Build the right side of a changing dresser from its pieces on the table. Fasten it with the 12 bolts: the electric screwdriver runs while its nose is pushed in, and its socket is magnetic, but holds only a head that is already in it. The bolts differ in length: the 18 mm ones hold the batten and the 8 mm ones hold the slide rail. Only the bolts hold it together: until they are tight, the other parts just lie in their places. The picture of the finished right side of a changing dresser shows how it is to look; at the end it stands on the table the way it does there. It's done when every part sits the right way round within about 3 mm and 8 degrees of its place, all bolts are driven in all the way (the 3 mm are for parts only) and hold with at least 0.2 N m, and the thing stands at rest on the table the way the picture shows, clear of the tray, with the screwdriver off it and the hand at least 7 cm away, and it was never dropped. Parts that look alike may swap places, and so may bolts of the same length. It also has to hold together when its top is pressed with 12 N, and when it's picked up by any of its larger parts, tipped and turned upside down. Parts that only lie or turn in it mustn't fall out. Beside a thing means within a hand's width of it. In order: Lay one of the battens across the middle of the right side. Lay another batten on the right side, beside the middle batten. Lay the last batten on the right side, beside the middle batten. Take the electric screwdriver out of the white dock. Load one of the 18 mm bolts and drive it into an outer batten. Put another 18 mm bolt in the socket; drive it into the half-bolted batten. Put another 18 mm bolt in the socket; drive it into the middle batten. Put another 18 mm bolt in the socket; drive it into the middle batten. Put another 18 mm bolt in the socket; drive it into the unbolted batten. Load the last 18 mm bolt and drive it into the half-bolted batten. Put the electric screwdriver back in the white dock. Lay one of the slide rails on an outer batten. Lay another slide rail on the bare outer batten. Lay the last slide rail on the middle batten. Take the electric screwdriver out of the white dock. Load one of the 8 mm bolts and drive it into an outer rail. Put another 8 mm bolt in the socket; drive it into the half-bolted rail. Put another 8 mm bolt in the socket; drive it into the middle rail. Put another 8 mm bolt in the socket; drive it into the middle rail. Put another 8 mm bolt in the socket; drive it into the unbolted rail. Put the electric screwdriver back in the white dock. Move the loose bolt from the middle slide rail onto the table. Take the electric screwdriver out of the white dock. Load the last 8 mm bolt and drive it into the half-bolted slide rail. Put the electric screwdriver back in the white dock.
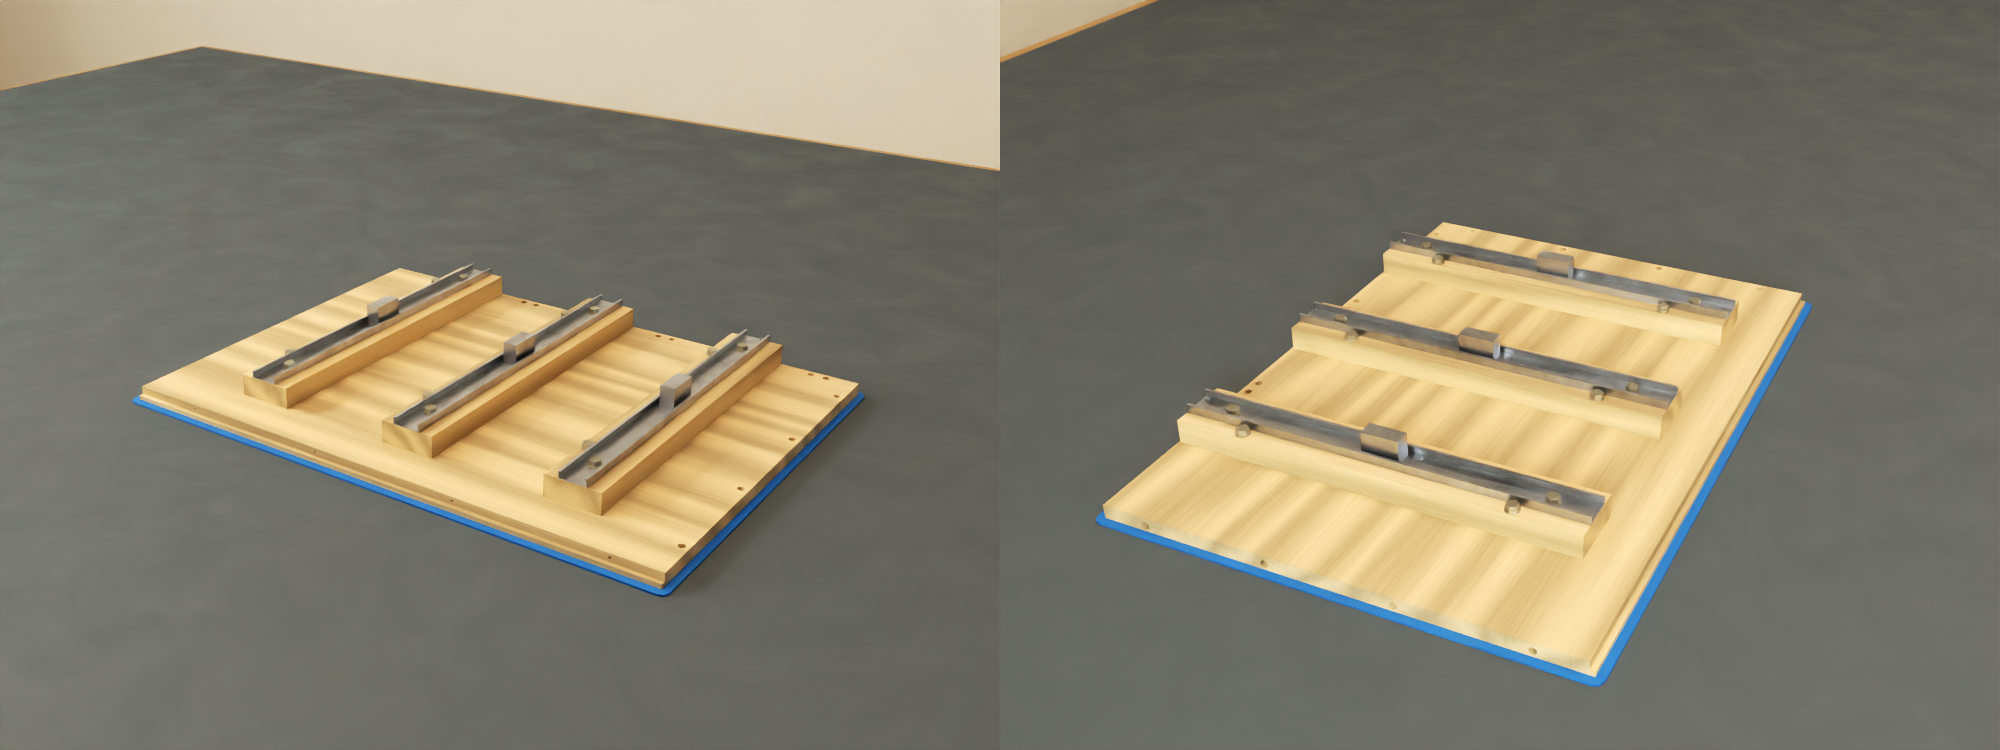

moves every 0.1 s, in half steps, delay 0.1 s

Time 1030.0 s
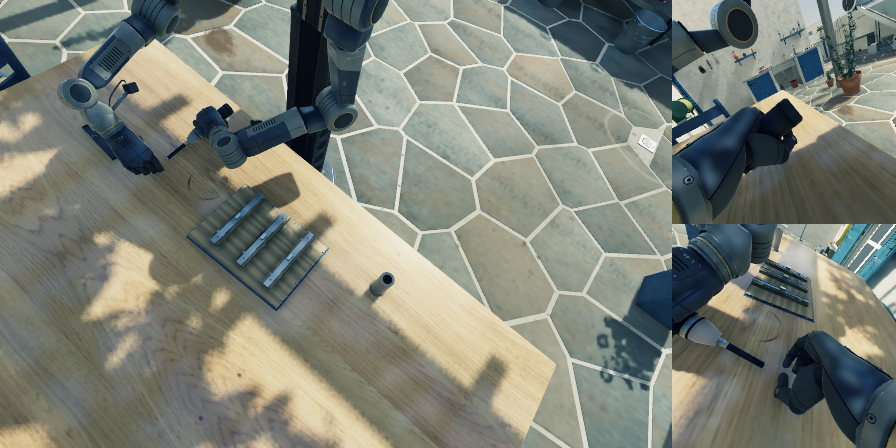C563 R409717388519597515567498426001t517535607i518560608m506543574r490540566l479539560e409660467 L443720431492586550562544435000t536435602i520465571m505466571r491470567l479471566e529671415

L504470482490484495500
L505454473481472490500
R502494506499500503500 L503442463476458485500
R502488510498500505500 L503438454470450483500m500491485
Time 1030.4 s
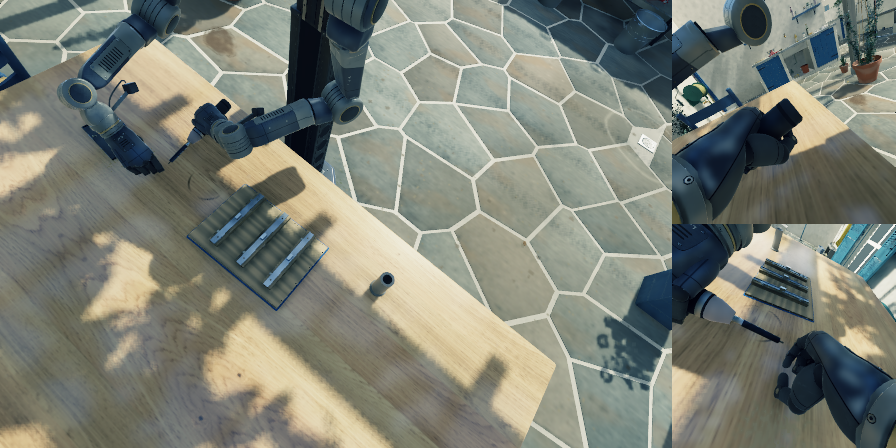C563 R409717388519597515567499426001t517535607i518560608m506543574r490540566l479539560e409660467 L443713425490591540575533443000t536435602i520465571m505466571r491470567l479471566e532671421

R499476522493500509500 L502436448469446479500
R496462536488500515500 L500434442468442477500
R497452544487500517500 L501432438474444482500r499489484
R497448546485500518500 L502432434485450488500
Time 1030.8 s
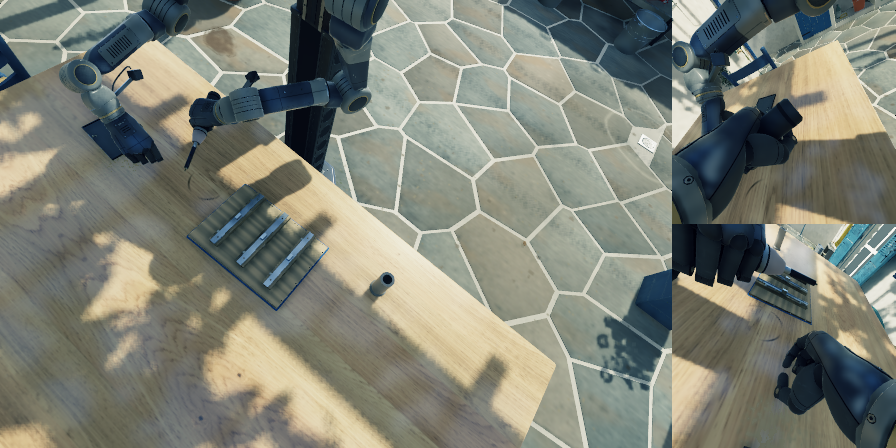C563 R408711393510599508567499426001t517535607i518560608m506543574r490540566l479539560e412663474 L443699412493599516596511476000t536435602i520465571m505466571r491470567l479471566e538669430

R497458537488500515500 L501434427502456495500
R496472525493498511500 L504436422524466506500
R498486513496498506500 L505442420540474515500
R502496506499500503500 L506446417551478522500
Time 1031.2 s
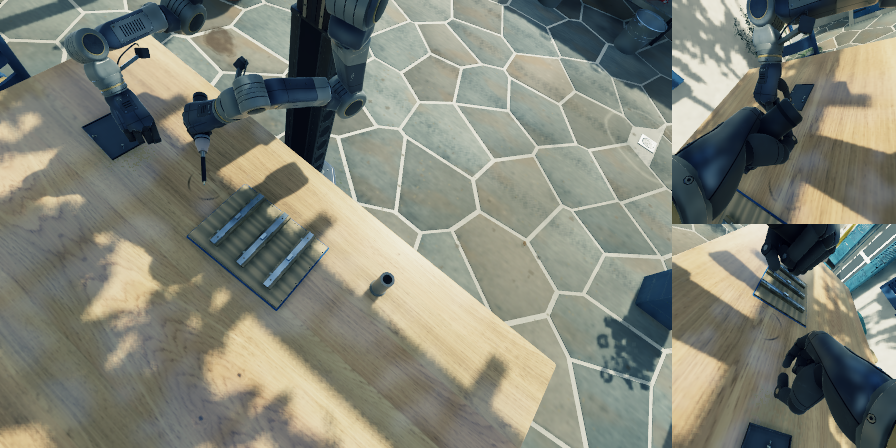C563 R406703400500600500567500426001t517535607i518560608m506543574r490540566l479539560e421667482 L444685396488597523599511508000t536435602i520465571m505466571r491470567l479471566e534670425

L508448416557480528500
L511450417558480530500m500491486
L509454420558480530500
L510460422558480530500
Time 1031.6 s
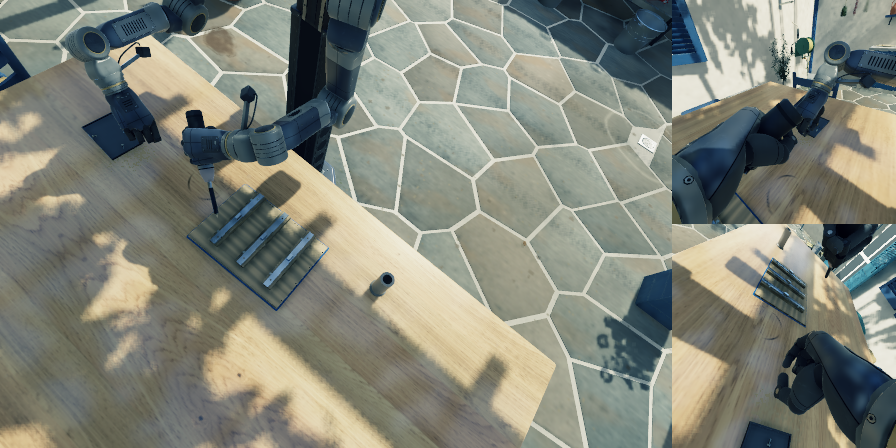C563 R407703400499600500567500426001t517535607i518560608m506543574r490540566l479539560e422668482 L444674378463573557592523531000t536435602i520465571m505466571r491470567l479471566e528671417

R501498502 L511468424558480530500
L507474425557480528500
L506484428555482529500
L506496434553482528500
